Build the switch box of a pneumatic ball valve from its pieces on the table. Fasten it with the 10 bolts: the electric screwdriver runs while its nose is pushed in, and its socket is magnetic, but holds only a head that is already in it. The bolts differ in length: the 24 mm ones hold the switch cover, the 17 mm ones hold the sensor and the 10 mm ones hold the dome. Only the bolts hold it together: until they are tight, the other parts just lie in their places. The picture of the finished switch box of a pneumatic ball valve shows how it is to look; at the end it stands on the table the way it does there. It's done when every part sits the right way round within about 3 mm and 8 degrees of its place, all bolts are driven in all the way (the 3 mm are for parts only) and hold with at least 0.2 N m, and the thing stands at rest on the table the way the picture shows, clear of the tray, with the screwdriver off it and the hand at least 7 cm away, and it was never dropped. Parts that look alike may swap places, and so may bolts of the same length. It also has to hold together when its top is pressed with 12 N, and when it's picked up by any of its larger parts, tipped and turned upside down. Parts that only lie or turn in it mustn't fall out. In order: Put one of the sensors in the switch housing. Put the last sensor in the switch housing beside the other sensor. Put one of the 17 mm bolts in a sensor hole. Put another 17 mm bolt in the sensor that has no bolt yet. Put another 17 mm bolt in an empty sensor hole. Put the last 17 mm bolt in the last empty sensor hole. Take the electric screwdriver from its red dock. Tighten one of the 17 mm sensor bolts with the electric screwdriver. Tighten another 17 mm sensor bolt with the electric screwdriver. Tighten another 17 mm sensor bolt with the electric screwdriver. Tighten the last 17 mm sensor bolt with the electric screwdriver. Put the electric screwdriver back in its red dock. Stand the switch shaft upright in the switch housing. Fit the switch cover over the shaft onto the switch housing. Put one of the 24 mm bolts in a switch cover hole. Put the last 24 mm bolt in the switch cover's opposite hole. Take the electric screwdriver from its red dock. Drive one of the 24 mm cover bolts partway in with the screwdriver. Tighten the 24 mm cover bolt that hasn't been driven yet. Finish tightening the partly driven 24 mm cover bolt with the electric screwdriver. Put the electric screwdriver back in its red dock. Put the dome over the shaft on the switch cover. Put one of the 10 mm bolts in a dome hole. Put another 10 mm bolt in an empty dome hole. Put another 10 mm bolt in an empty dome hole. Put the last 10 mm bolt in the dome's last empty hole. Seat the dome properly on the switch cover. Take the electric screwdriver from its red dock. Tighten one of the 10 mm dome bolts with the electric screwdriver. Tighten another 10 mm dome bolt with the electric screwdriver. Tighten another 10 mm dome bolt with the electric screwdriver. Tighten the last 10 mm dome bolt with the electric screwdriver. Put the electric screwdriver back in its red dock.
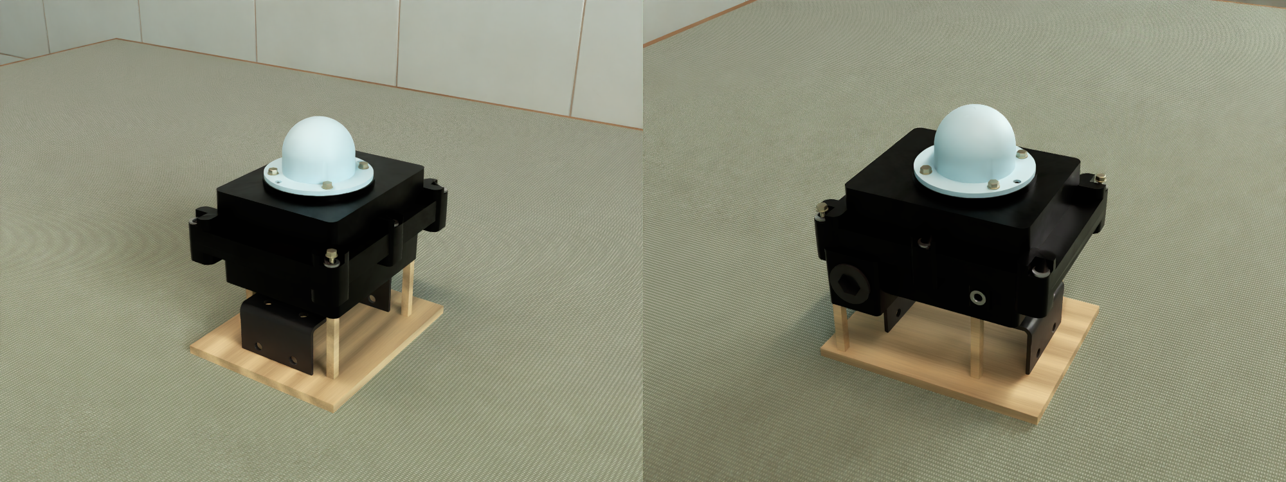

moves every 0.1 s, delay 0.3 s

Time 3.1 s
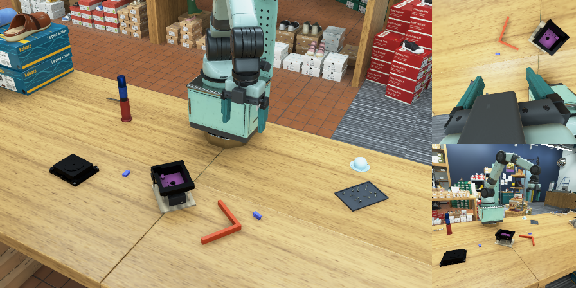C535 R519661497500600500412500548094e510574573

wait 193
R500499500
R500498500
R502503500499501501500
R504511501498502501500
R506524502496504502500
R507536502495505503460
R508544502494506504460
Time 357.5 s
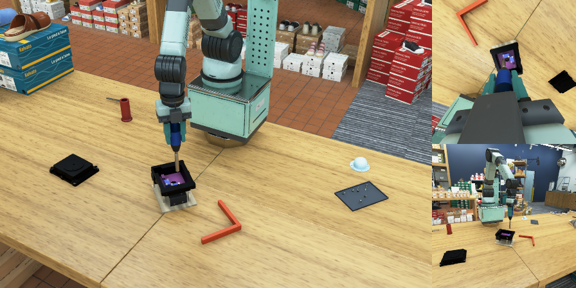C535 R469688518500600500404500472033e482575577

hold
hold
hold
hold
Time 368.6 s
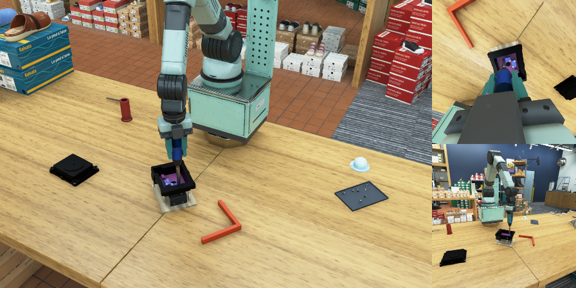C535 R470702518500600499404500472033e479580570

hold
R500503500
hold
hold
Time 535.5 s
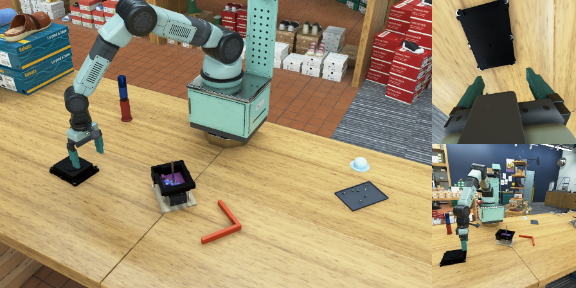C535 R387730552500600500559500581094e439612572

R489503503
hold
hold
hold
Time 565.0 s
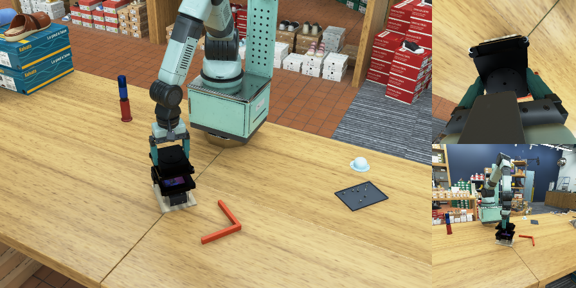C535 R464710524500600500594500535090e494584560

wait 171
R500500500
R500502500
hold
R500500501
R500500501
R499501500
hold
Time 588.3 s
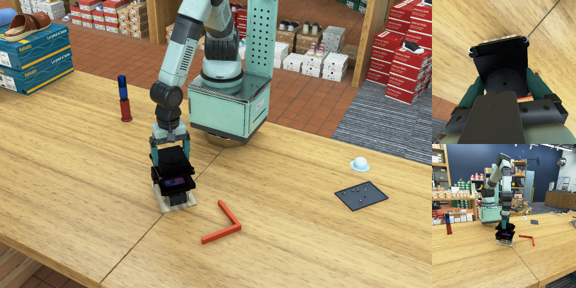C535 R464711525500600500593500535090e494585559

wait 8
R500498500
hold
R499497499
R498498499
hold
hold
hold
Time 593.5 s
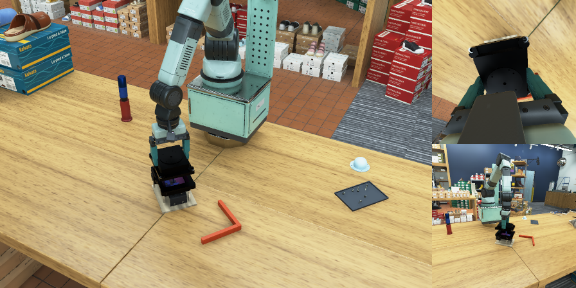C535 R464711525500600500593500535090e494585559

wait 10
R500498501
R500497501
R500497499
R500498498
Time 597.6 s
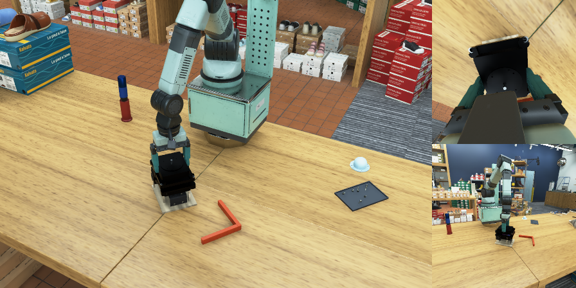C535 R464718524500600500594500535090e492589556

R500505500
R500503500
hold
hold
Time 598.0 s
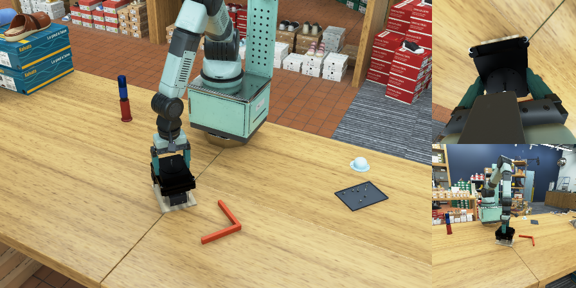C535 R464720524500600500593500535090e491590554

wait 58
R500499499
hold
R500501500
R500502500
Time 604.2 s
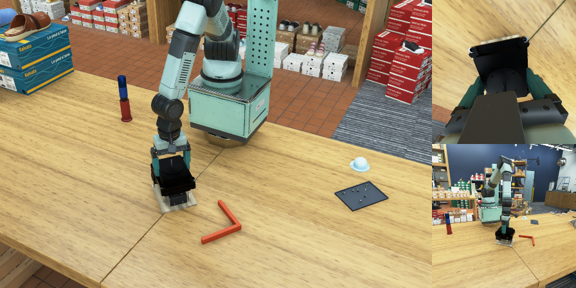C535 R464721524500600500594500535090e491591554

R500502500
hold
R500502500
hold
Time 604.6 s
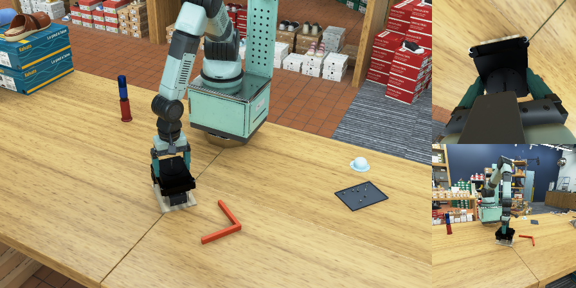C535 R464722524500600500593500535090e491592553

hold
hold
hold
hold
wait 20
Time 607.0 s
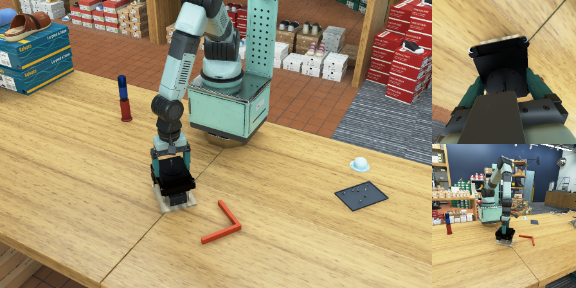C535 R464722524500600500593500535090e491591553

hold
hold
hold
hold
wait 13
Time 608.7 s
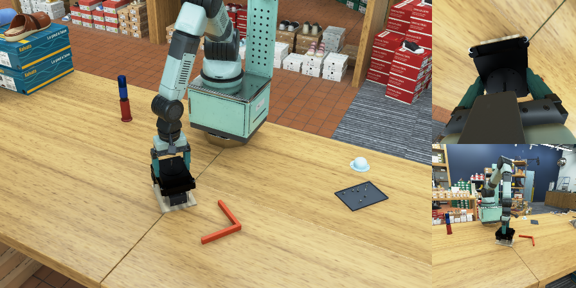C535 R464722524500600500594500535090e491591553

hold
hold
hold
hold
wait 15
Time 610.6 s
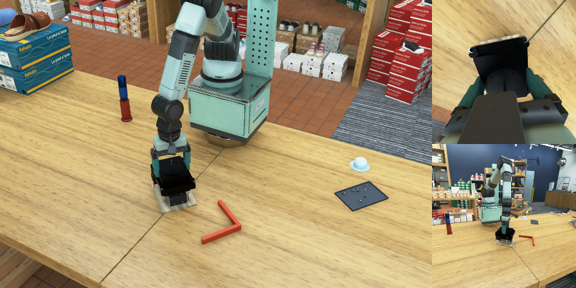C535 R464722524500600500593500535090e491591553

hold
hold
hold
hold
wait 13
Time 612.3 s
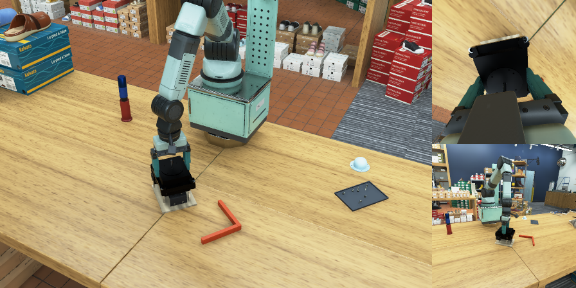C535 R464722524500600500593500535090e491592553

hold
hold
hold
hold
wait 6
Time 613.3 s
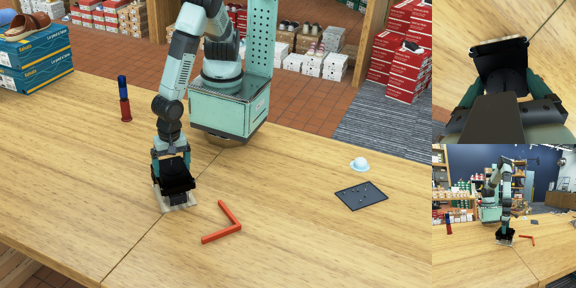C535 R464722524500600500594500535090e491591553

hold
hold
hold
hold
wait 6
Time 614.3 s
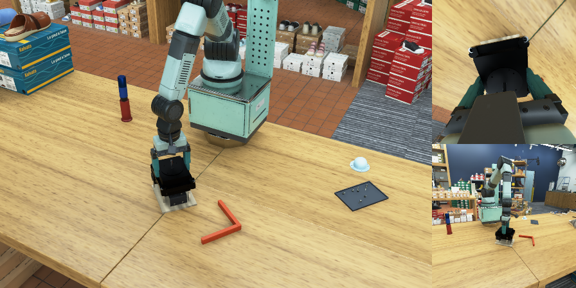C535 R464722524500600500593500536090e491592553

hold
hold
hold
hold
hold
hold
hold
hold
hold
hold
hold
R500501500
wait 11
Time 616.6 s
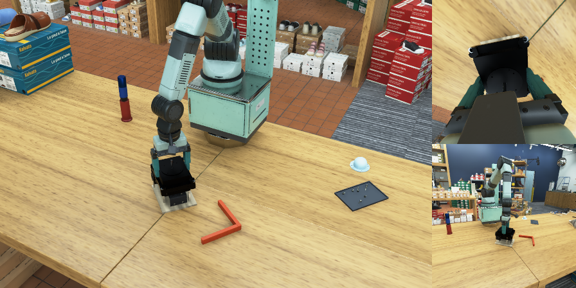C535 R464722524500600500593500536090e491592553

hold
hold
hold
hold
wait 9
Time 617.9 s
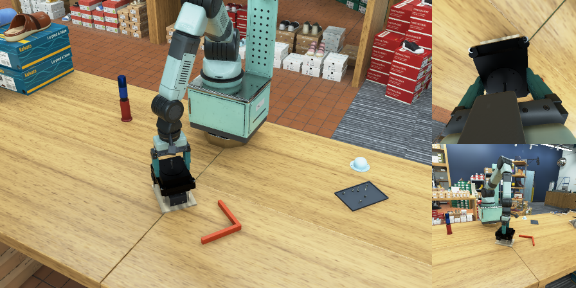C535 R464722524500600500594500535090e491592553

hold
hold
hold
hold
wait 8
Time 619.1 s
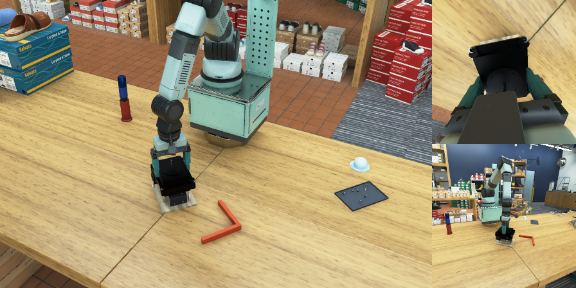C535 R464722524500600500594500535090e491592553

hold
hold
hold
hold
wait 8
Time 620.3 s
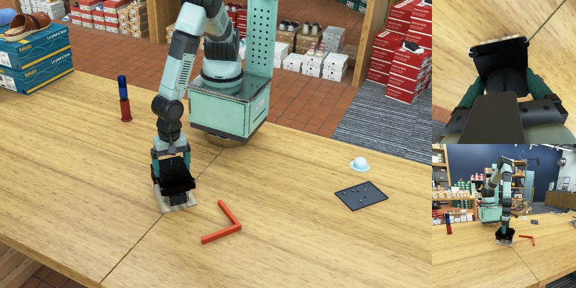C535 R464722524500600500593500535090e491592553

hold
hold
hold
hold
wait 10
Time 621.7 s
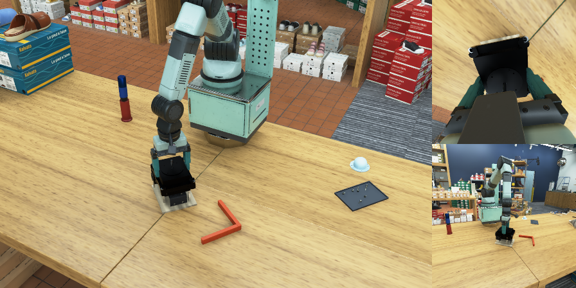C535 R464722524500600500594500535090e491592553

hold
hold
hold
hold
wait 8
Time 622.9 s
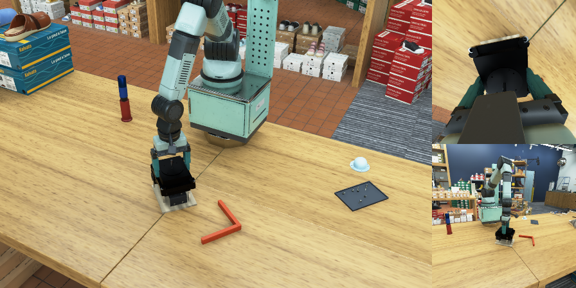C535 R464722524500600500593500536090e491592553

hold
hold
hold
hold
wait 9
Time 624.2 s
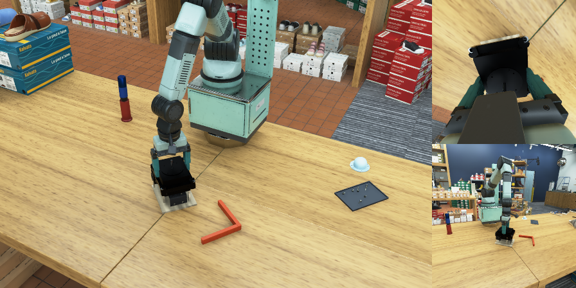C535 R464722524500600500593500536090e491592553

hold
hold
hold
hold
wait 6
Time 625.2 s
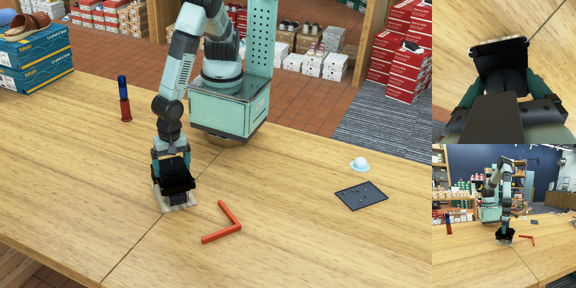C535 R464722524500600500594500535090e491592553

hold
hold
hold
hold
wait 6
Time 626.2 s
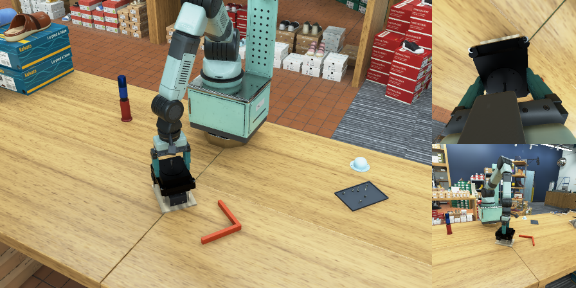C535 R464722524500600500594500535090e491592553

hold
hold
hold
hold
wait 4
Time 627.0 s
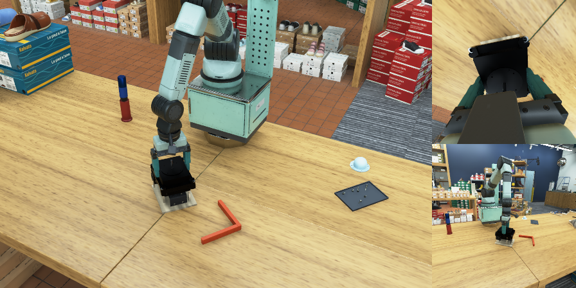C535 R464722524500600500593500536090e491592553

hold
hold
hold
hold
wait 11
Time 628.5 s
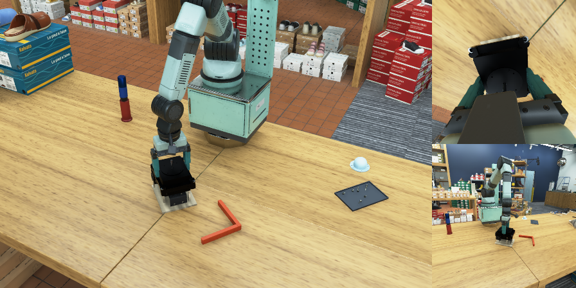C535 R464722524500600500594500535090e491592553

hold
hold
hold
hold
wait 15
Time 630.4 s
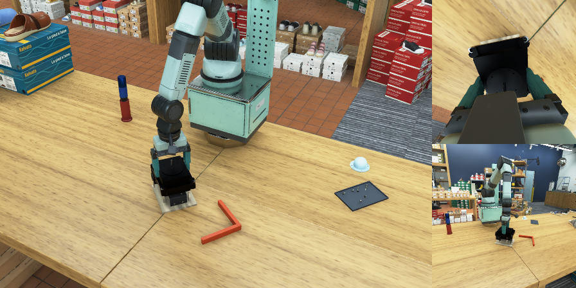C535 R464722524500600500593500536090e491592553

hold
hold
hold
hold
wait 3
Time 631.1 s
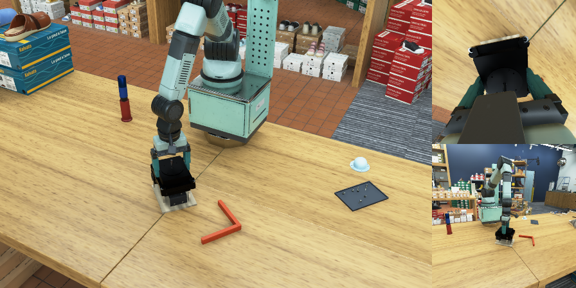C535 R464722524500600500594500535090e491592553

hold
hold
hold
hold
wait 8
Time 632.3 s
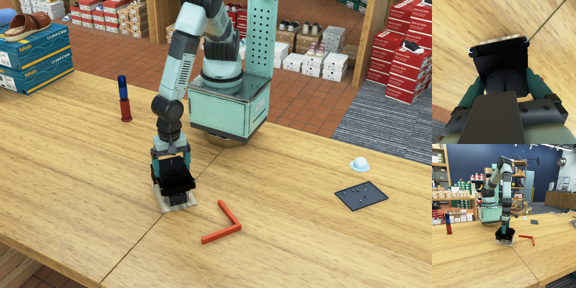C535 R464722524500600500593500535090e491592553

hold
hold
hold
hold
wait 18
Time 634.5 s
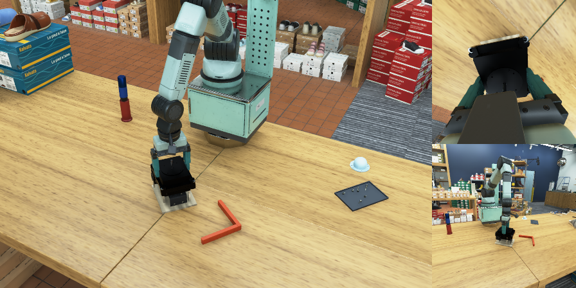C535 R464722524500600500593500536090e490592553

hold
hold
hold
hold
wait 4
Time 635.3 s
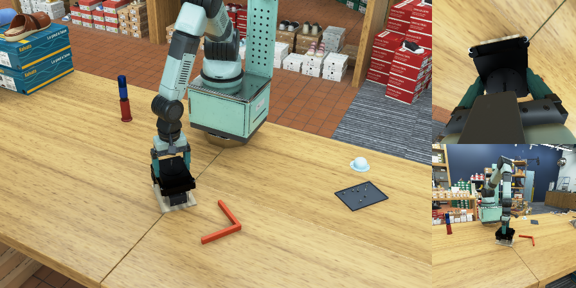C535 R464722524500600500593500535090e491592553

hold
hold
hold
hold
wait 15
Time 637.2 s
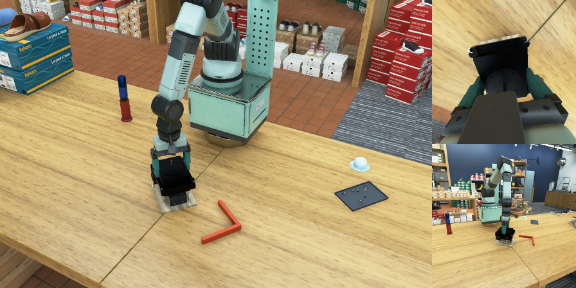C535 R464722524500600500593500535090e490592553

hold
hold
hold
hold
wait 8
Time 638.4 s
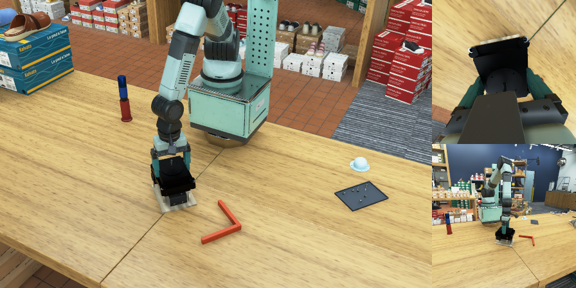C535 R464722524500600500593500536090e491592553

hold
hold
hold
hold
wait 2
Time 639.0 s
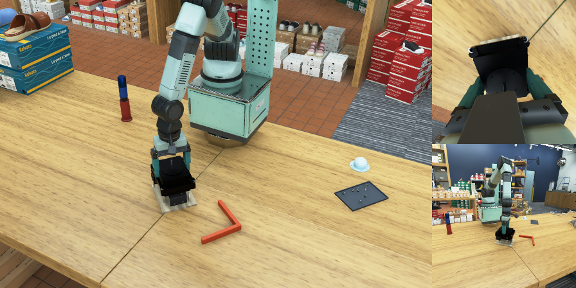C535 R464722524500600500594500535090e491592553

hold
hold
hold
hold
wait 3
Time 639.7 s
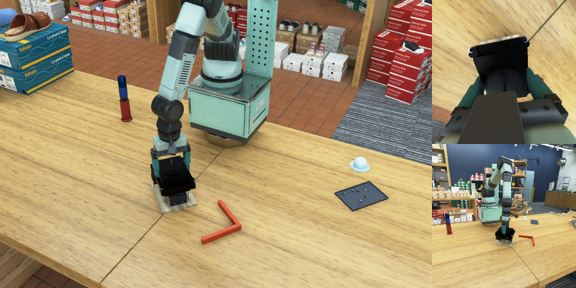C535 R464722524500600500593500536090e491592553

hold
hold
hold
hold
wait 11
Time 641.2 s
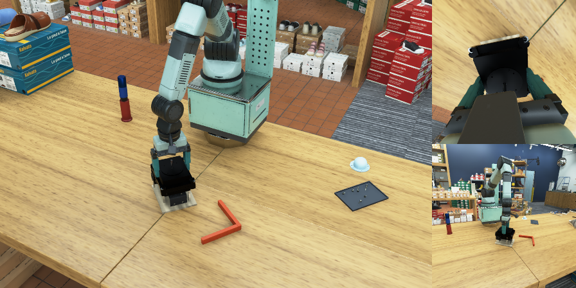C535 R464722524500600500593500536090e491592553

hold
hold
hold
hold
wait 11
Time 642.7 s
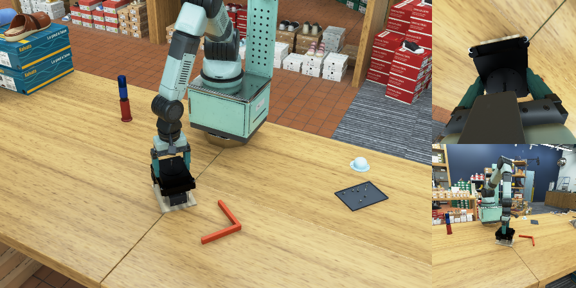C535 R464722524500600500594500535090e491592553

hold
hold
hold
hold
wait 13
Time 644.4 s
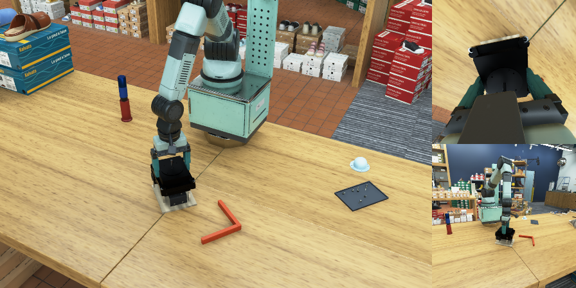C535 R464722524500600500594500535090e491592553

hold
hold
hold
hold
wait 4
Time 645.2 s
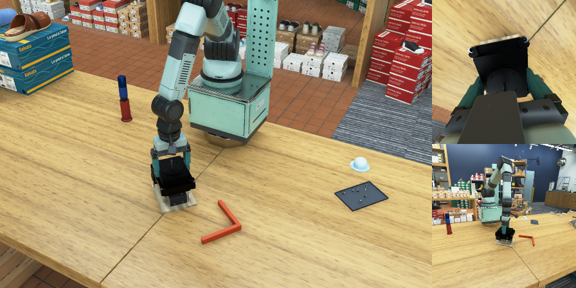C535 R464722524500600500593500535090e491592553

hold
hold
hold
hold
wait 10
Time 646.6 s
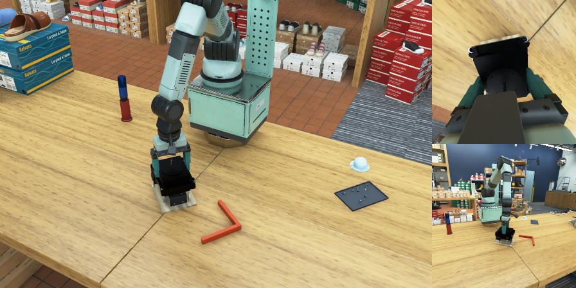C535 R464722524500600500593500536090e491592553

hold
hold
hold
hold
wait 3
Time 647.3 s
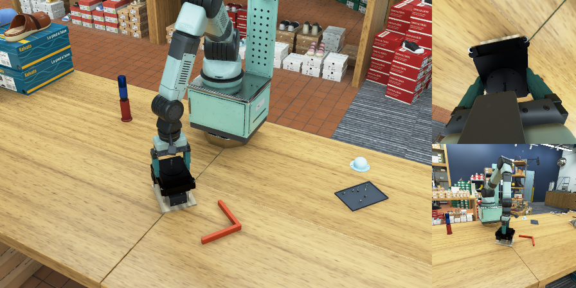C535 R464722524500600500593500536090e491592553

hold
hold
hold
hold
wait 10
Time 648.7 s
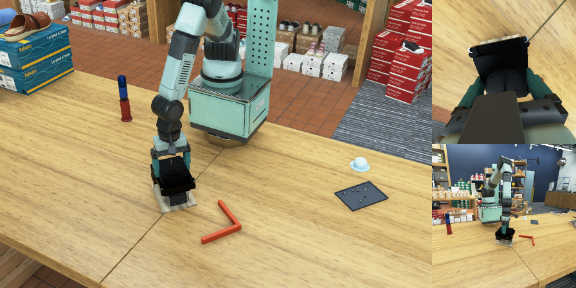C535 R464722524500600500594500535090e491592553

hold
hold
hold
hold
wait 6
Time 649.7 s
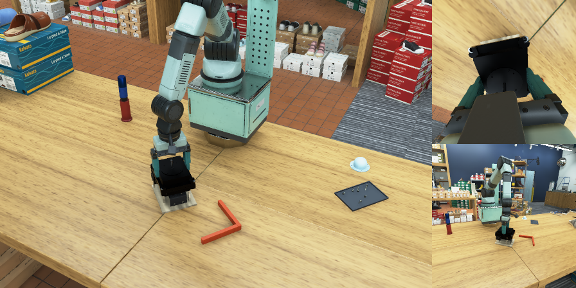C535 R464722524500600500593500536090e491592553

hold
hold
hold
hold
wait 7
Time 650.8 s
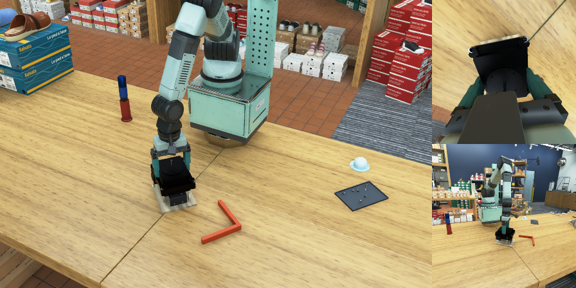C535 R464722524500600500594500535090e491592553

hold
hold
hold
hold
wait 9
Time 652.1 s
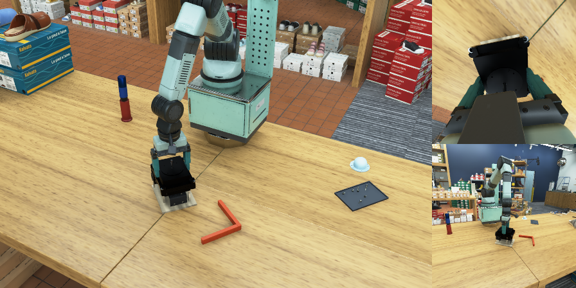C535 R464722524500600500594500535090e491592553

hold
hold
hold
hold
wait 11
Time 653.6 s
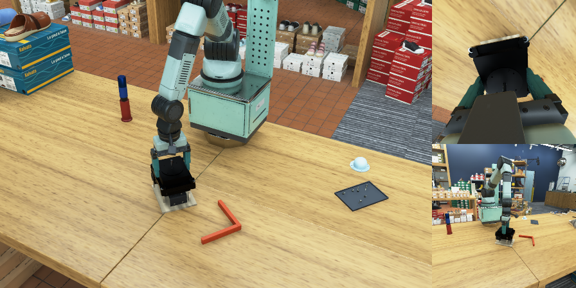C535 R464722524500600500593500536090e491592553

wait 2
R500499500
R500497500
hold
R500498500
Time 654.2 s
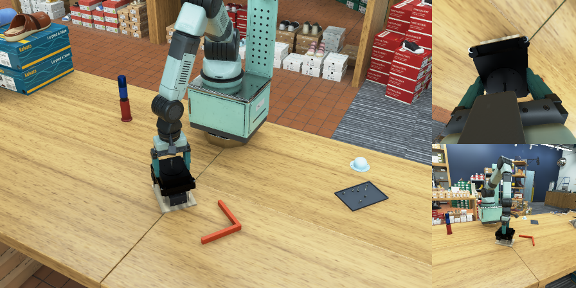C535 R464722524500600500593500536090e491592553

R501500500
hold
R500501500
hold
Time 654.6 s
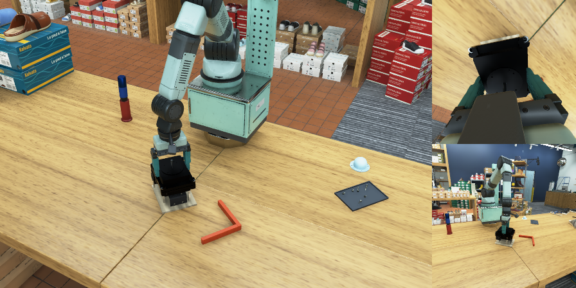C535 R464722524500600500593500535090e491591554

R500501500
hold
hold
hold
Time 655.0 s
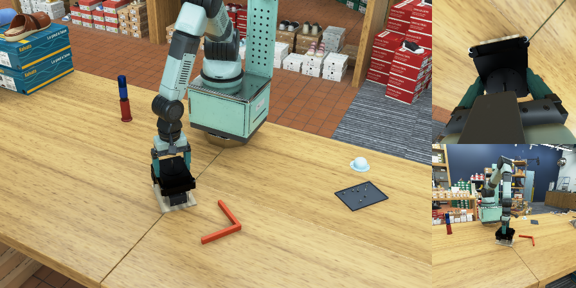C535 R465722524500600500593500536090e491592553

hold
hold
hold
hold
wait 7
